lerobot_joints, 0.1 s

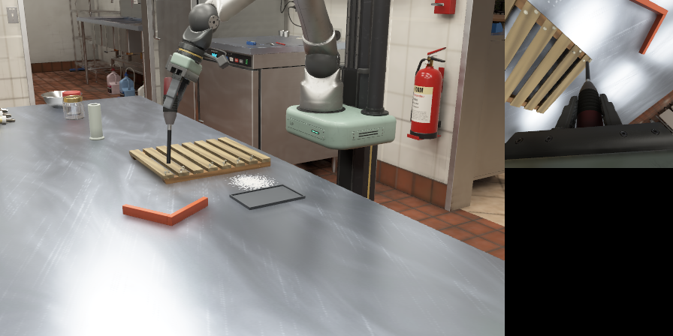R joints -41 36 -26 84 8 39 59, 663 236 189, 42 0 -91, 60 75 28, 35. Torso joints 447. Base. Camera 1147 1540 455, -46 -84 -30, -88 48 0
{"j1.pos": -41.1, "j2.pos": 36.4, "j3.pos": -25.6, "j4.pos": 84.4, "j5.pos": 8.0, "j6.pos": 38.8, "j7.pos": 59.3, "grip.pos": 32, "t1.pos": 446.9, "forward.pos": 0.0, "left.pos": 0.0, "turn_left.pos": 0.0}

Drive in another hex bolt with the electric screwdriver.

{"j1.pos": -41.8, "j2.pos": 42.8, "j3.pos": -26.9, "j4.pos": 71.8, "j5.pos": 5.7, "j6.pos": 51.5, "j7.pos": 61.4, "grip.pos": 23, "t1.pos": 447.0, "forward.pos": 0.0, "left.pos": 0.1, "turn_left.pos": 0.0}
